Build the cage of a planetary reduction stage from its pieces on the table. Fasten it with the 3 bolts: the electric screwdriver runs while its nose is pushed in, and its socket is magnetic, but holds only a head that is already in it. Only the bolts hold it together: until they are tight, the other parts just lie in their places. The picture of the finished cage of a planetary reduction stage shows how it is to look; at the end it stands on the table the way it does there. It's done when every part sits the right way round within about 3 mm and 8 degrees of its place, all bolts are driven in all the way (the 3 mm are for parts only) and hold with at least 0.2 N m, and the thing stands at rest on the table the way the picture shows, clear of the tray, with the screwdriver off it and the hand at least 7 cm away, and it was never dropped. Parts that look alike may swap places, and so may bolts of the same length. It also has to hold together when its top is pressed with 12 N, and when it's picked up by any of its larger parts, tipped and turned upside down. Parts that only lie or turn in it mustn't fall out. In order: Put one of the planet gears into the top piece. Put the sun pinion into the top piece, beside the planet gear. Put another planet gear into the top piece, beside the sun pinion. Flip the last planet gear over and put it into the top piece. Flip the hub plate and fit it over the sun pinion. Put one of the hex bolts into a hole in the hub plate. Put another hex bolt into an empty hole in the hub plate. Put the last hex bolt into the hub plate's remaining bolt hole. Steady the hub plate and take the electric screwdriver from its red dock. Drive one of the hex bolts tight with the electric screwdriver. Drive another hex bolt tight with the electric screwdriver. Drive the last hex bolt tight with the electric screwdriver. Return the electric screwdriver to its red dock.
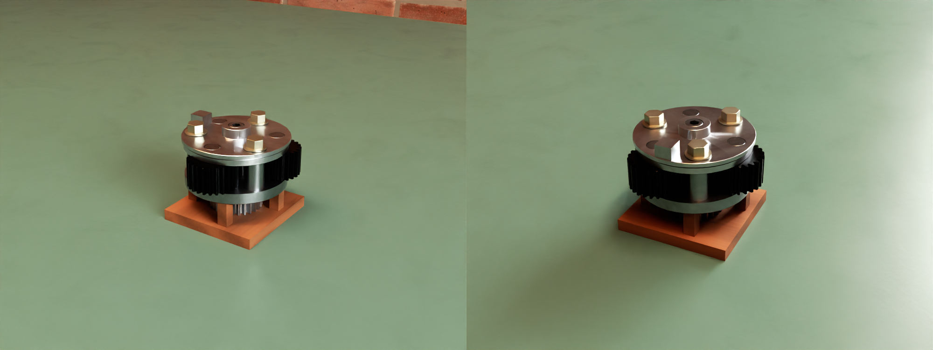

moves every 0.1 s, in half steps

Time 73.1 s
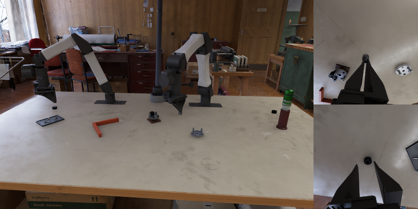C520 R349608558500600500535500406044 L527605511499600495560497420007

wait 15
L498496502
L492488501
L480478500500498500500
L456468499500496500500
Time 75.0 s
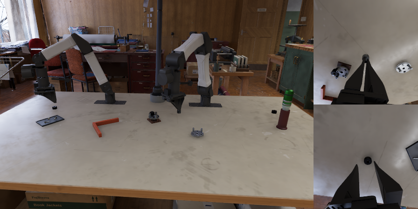C520 R349608558500600500535500406044 L525603511498600495561497421007

L432462499500494500500
L414462500500492500500
L406470501500492500500
L408482499500492500500
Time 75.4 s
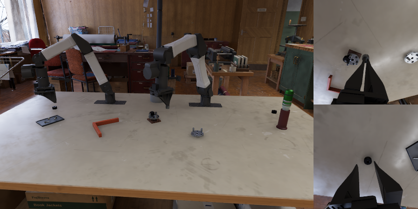C520 R349608558500600500535500406044 L508596510497600495564498423007

L414494498500492500500
L428504499
L444510500500494498500
L464514499500494498500
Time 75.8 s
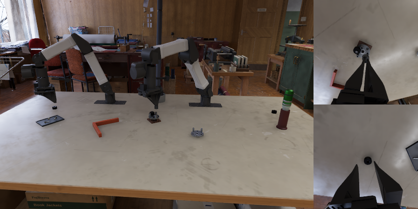C520 R349608558500600500535500406044 L495597510497600495567498425007

L480512500
L492508499
hold
L500502500
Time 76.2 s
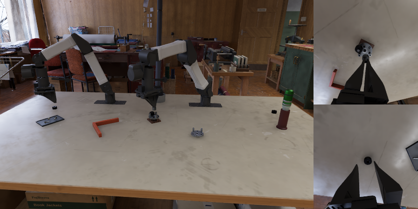C520 R349608558500600500535500406044 L493598510497600495567498426007

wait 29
L502504500
L502510500
L502518500
L500524500
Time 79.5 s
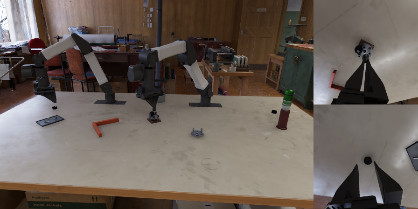C520 R349608558500600500535500406044 L493600510498600495567498426007

L500520500
L498514498
L500508498
hold
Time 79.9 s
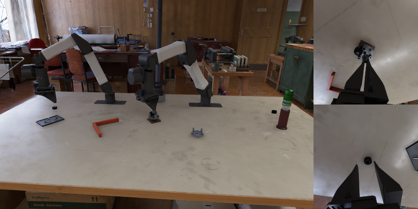C520 R349608558500600500535500406044 L493603510498600495567498426007

hold
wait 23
L500504498
L500506498
L498510498
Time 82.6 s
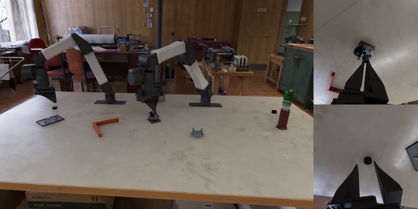C520 R349608558500600500535500406044 L493603510498600495567498426007

L498512498
L500514498
L500514500
L500514500
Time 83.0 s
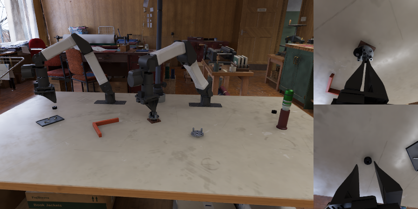C520 R349608558500600500535500406044 L493605510498600495567498426007

hold
L502506498
hold
hold
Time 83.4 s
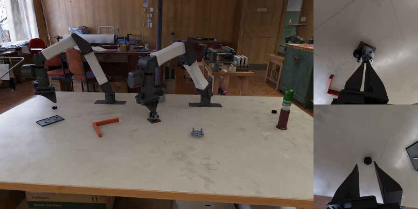C520 R349608558500600500535500406044 L493606510498600495567498426007

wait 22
L500502500
L498502502
L498502502
L498500502
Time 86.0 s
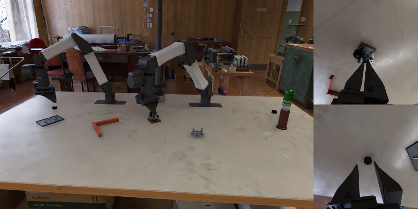C520 R349608558500600500535500406044 L493607511498600495567498426007

L498500502
hold
hold
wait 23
L500500498498496500500
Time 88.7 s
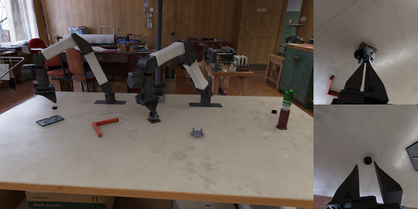C520 R349608558500600500535500406044 L493607511498600495567498426007

L500500498498494500500
L500500498500490500500
L500500496500486500500
L500500496498488500500
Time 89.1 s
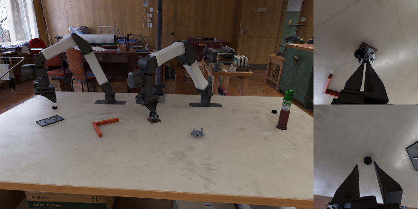C520 R349608558500600500535500406044 L493607511498600495572498431007

L502502498498490500500
hold
L500498498
hold
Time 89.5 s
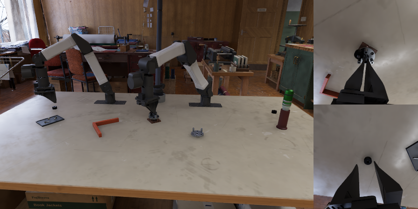C520 R349608558500600500535500406044 L493607511498600495574498432007

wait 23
L500498500
L500500500
L500500502
L500502502
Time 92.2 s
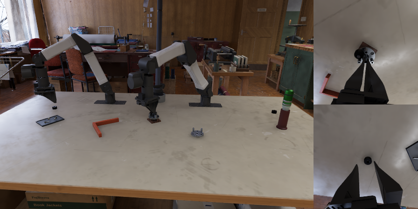C520 R349608558500600500535500406044 L493607511498600495574498432007

L500502502
L498500502500498500507
hold
hold
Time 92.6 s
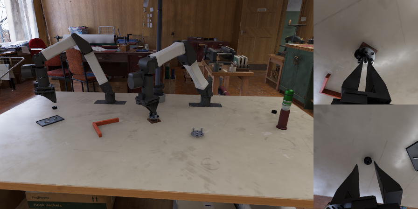C520 R349608558500600500535500406044 L493607511498600495574498433014

hold
hold
L500500500
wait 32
L500496500
L500488500
L500474500
L500464502
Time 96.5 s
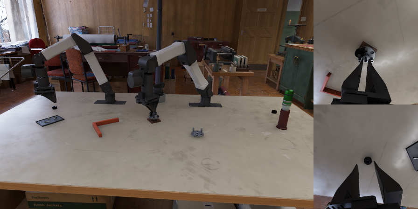C520 R349608558500600500535500406044 L493605511498600495574498433014

L500464502
L502472500
L500482500
hold
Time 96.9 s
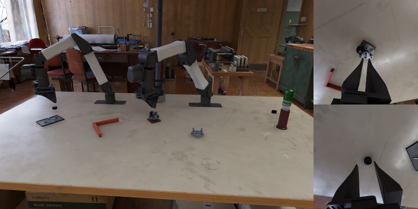C520 R349608558500600500535500406044 L493600511498600495574498433014

hold
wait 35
L502502502
hold
hold
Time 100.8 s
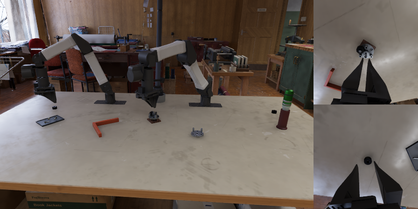C520 R349608558500600500535500406044 L493600511498600495574498433014

hold
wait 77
R498504498500500500494
R494508494500502502500
R489514491502504502500
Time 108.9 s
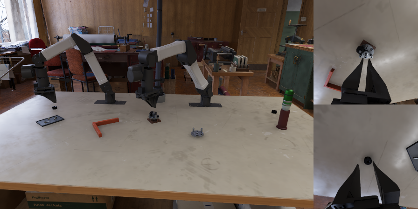C520 R348608558500600500535500406038 L493600511498600495574498433014

R487522487504504502500
R487524487504504502500
R489518491502504502500
R494510494
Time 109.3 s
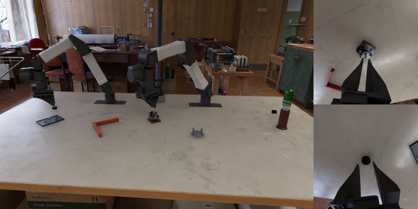C520 R346612555499600502533502406038 L493600511498600495574498433014

hold
R498502498
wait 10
R498504500
R496508500
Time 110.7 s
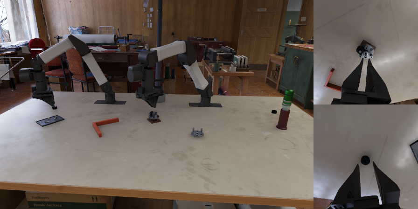C520 R346613555499600502533502405038 L493600511498600495574498433014

R498512502
R500514502
R500516502
R500518502
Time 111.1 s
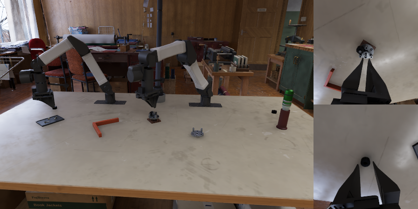C520 R346615555499600502532502405038 L493600511498600495574498433014

R500514500
R500510502
hold
hold
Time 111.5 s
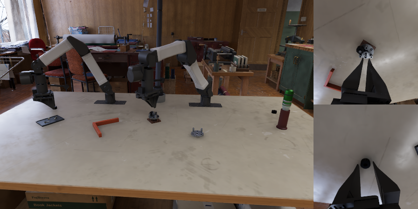C520 R346616555499600502532502405038 L493600511498600495574498433014

hold
R498502500502500500495
hold
R498502502500502502495
hold
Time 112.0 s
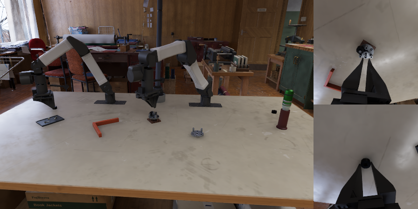C520 R346617556499600502532502405028 L493600511498600495574498433014

R500500500500500500495
hold
R500500500502500500495
hold
R500500502502500500495
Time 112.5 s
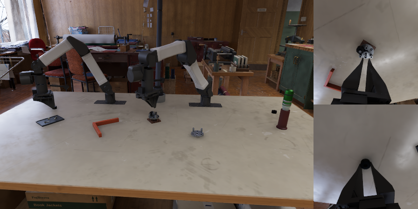C520 R346617555499600503532503405025 L493600511498600495574498433014

hold
R500498500
R500492500
R500480502
R502464502
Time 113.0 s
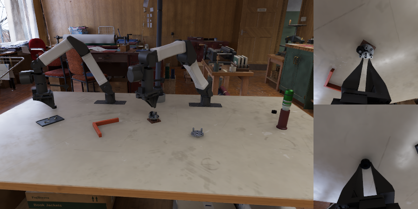C520 R346615555499600503532503405025 L493600511498600495574498433014

R502456502
R500460502
R500472502
R500484502
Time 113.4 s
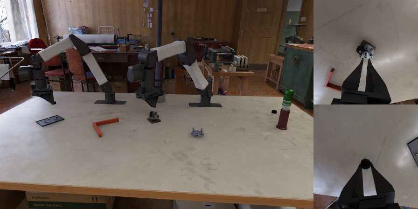C520 R346609555499600503532503405025 L493600511498600495574498433014

hold
hold
hold
hold
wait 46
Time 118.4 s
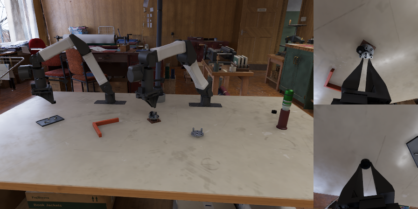C520 R346608555499600503532503405025 L493600511498600495574498433014

R506494500500498500500 L506498502500498500530
R518490497500494500500 L518494503
R543484491500484500500 L545488507500494500500
R573476480500472500500 L575482510498490500500
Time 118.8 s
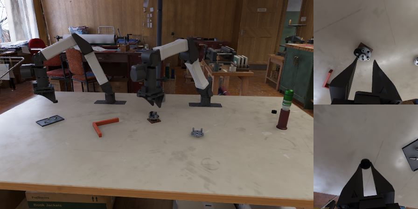C520 R351606554499600502538503408025 L498598512499600495576498435044

R590474475500464500500 L597482513498486500500
R598476475500460500500 L607484514500482500500
R596480475500458498500 L611488516500480500500
R593482477500458498500 L613492516500478500500
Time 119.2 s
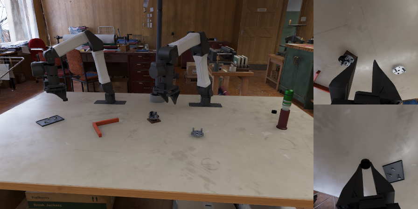C520 R369602549498600502560502420025 L518596515500600495583497445044

R587486479500456498500 L613494516500476500500
R583488482500456500500 L613496516500474500500
R579490482500456500500 L611498516500470502500
R575490482500458500500 L612500518500464502500
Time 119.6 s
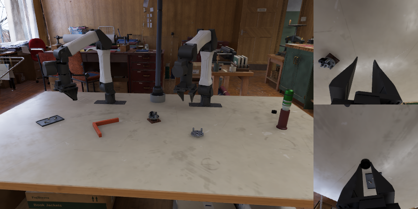C520 R384600545498600501580502440025 L540595518501600495592497462044

R569492485502458498500 L608500518500462500500
R567492485502458498500 L602502516500460500500
R565492485502456500500 L595502515500458502500
R563494487500456500500 L587504513500458502500
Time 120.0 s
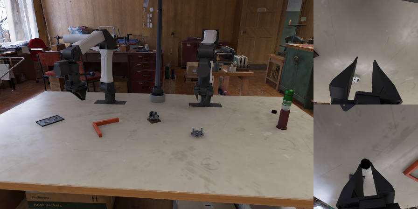C520 R396599541498600500593502464025 L559595521502600495599497488044

R561494487500456500500 L581504514500458500500
R559496488502456500500 L577504514500458500500
R557496488502458500500 L573502515500458502500
R555496490502458500500 L569502513500458502500
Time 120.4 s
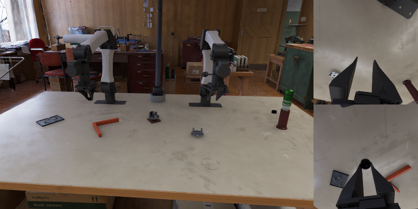C520 R407598538499600500600501491025 L574596523504600496599497516044

R555496490500456500500 L569502513500458502500
R555498490500456500500 L569504511500458502500
R555498490502456500500 L571506511500458500500
R555498488502458500500 L571506511500458500500
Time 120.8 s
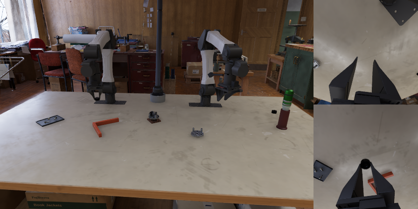C520 R418598536499600500598501519025 L587597525505600497590497543044

R555496486502458500500 L573506511500458502500
R557496486502458500500 L575506510500458502500
R559498484500456500500 L581508510500458502500
R561498483500456500500 L585508512500456502500
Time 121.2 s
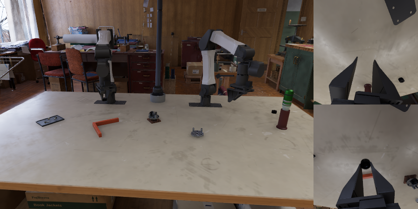C520 R429597533499600500589501545025 L602598527505600499575497567044

R563498483500456500500 L591508513500458500500
R567498481500456500500 L597510513500458500500
R571500481500456500500 L605512514500460500500
R575500478500458500500 L609514516500464502500
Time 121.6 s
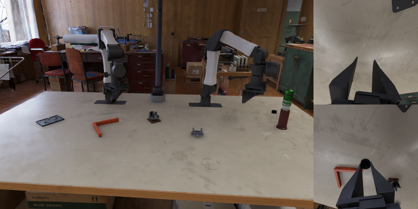C520 R442597529500600499573500568025 L621600530505600500554497584044

R581500478500458500500 L611516516498468502500
R586502475500456500500 L613518516498470500500
R592502475500456500500 L613518516500474500500
R598504473500458502500 L611520516500478502500
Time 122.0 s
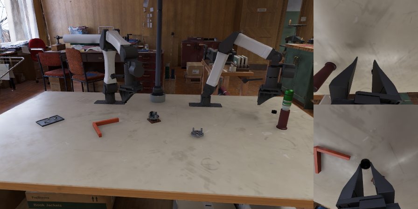C520 R458597525500600499552500586025 L643603533505600501537497593044

R602504472502458502500 L608522516500482502500
R606506472502460500500 L599524515500484502500
R606508472502462500500 L585524514500488502500
R606512472500464500500 L569522511500492502500
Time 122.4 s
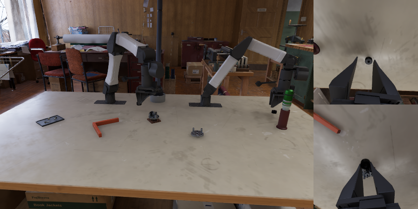C520 R478598519500600500529500596025 L661607535504600502527497596044

R602514474502468500500 L551518508500494500500
R597516477502472500500 L533514506500496500500
R583518482502476502500 L518508503
R567518485500482502500
